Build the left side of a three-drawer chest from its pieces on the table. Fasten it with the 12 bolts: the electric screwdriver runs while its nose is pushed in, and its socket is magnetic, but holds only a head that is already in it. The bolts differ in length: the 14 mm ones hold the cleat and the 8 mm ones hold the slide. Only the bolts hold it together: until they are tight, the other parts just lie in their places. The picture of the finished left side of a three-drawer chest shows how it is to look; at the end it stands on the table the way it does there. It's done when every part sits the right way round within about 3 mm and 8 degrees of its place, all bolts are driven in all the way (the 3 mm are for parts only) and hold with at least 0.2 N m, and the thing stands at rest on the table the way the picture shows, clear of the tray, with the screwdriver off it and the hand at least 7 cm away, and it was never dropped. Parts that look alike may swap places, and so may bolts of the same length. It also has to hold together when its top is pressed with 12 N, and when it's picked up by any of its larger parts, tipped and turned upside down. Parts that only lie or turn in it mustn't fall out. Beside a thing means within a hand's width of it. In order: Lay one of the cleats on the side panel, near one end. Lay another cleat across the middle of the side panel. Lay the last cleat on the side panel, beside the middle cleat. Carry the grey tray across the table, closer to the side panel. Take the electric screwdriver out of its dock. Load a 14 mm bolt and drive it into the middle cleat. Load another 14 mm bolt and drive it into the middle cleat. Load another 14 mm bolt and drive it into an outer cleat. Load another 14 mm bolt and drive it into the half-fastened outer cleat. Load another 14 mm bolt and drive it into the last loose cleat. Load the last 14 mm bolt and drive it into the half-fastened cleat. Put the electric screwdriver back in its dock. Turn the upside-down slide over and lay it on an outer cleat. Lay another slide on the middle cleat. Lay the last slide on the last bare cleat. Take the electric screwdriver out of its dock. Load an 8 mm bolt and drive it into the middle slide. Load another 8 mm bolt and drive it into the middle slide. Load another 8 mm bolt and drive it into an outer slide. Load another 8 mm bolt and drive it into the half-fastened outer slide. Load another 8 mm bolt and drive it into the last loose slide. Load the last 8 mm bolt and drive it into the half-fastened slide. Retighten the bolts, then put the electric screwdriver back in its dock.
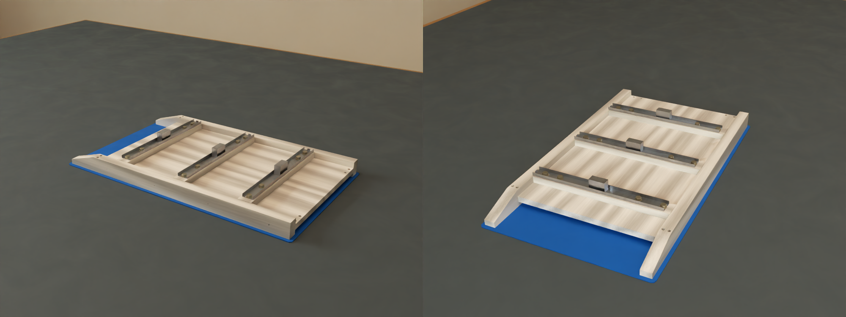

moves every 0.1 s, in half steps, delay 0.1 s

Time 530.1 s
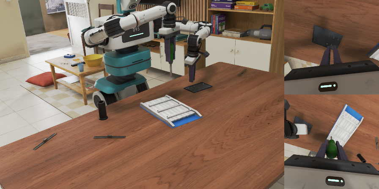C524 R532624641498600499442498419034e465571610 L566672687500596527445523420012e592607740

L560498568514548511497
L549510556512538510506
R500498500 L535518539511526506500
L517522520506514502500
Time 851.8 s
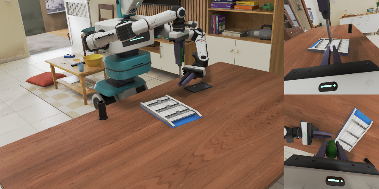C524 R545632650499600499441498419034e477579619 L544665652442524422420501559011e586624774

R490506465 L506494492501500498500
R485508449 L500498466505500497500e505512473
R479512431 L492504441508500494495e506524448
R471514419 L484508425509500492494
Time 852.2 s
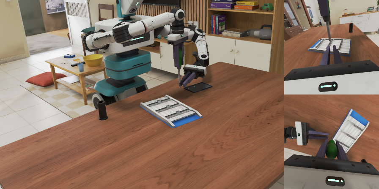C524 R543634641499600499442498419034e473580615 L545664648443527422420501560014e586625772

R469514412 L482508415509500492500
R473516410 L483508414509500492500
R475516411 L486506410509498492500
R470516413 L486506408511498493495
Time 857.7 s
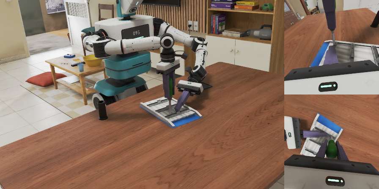C524 R526654589499600499441498419034e450592598 L532675595448547429420501560000e580626714

R500506500
R500504500
R500502500
hold
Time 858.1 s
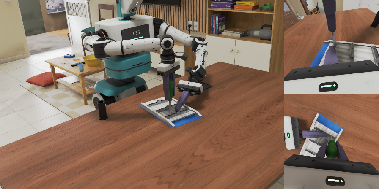C524 R526655589499600499441498419034e450593598 L532675595448547429420501560000e580626714

hold
hold
hold
hold
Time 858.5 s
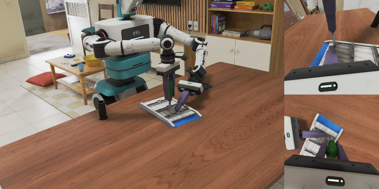C524 R526656589499600499441498419034e450593598 L532675595448547429420501560000e580626714

hold
R500500500
R500504500
R500510500
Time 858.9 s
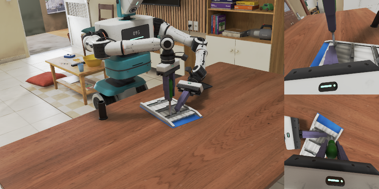C524 R526656589499600499441498419034e450593598 L532675595448547429420501560000e580626714

R500512500
R500514500 L500510500
hold
R502510501
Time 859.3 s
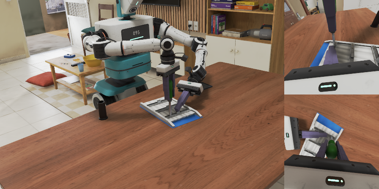C524 R526656589499600499441498419034e450594598 L532675595448547429420502560000e580626714

R502510501
R500510500
hold
R500512497
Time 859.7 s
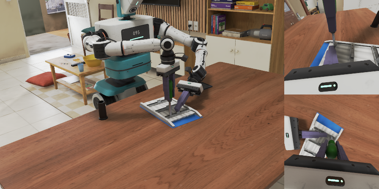C524 R526657590499600498441498419034e450594598 L532675595448547428420502560000e580626714

hold
R503512497
hold
hold
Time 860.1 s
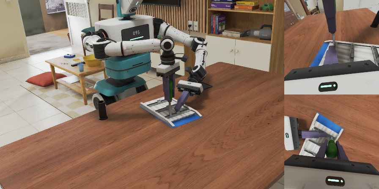C524 R526657589499600499441498419034e450594598 L532675595448547428420502560000e580626714

R503510500
hold
R503512500
R501512498
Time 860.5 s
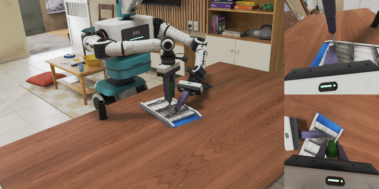C524 R526657589498600499441498419034e450594598 L532675595448547428420502560000e580626714

hold
hold
hold
hold
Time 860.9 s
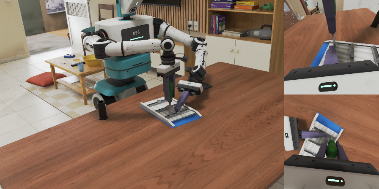C524 R526657589498600499442498419034e450594598 L532675595448547428420502560000e580626714

R501512498 L502512501
hold
hold
hold
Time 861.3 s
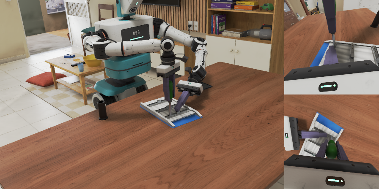C524 R526657589498600499442498419034e450594598 L532675595448547428420502560000e580627714

R501512498
hold
hold
hold
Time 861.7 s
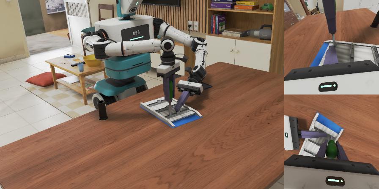C524 R526657589498600499442498419034e450594598 L532675595448546428420502560000e580627714

hold
hold
hold
hold
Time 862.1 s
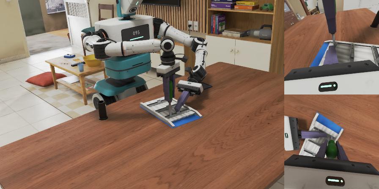C524 R526657589499600499442498419034e450594598 L532675595448546428420502560000e580627714

hold
hold
L502514501
hold
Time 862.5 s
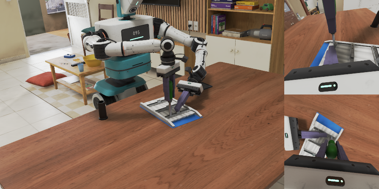C524 R526657589499600499442498419034e450594598 L532675595448546428420502560000e580627714

hold
hold
Re498538499
Le500498497
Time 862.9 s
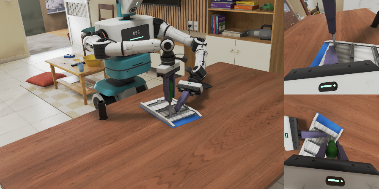C524 R526657589499600499442498419034e450594598 L532675595448546428420502560000e580627714

Re497516497
L500512503
hold
hold
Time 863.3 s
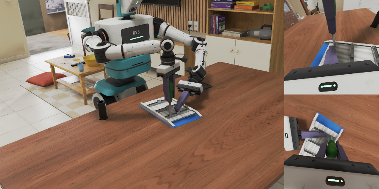C524 R526657589499600499442498419034e450598598 L532675595448546428420502560000e580626714

hold
R501506498
R500502500
R500502500 L502510501
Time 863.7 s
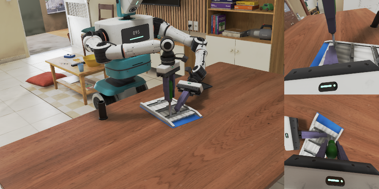C524 R526657589499600499442498419034e450598598 L532675595448546428420502560000e580626714

hold
hold
hold
hold
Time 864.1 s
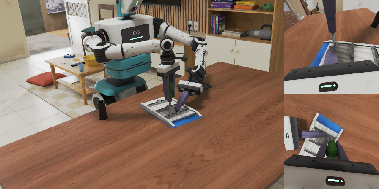C524 R526657589499600499442498419034e450598598 L532675595448547429420501560000e580626714

hold
hold
hold
hold
